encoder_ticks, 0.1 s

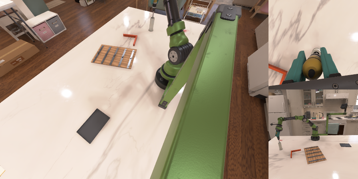R joints 34 47 -49 59 24 79 124, 348 -505 219, 29 -27 -92, -69 -73 0, 33. Camera 12 442 530, 24 -44 -87, -88 -48 0
2436,2581,1495,2720,2319,2944,3456,33

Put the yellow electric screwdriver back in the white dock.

2431,2590,1503,2755,2345,2898,3453,22
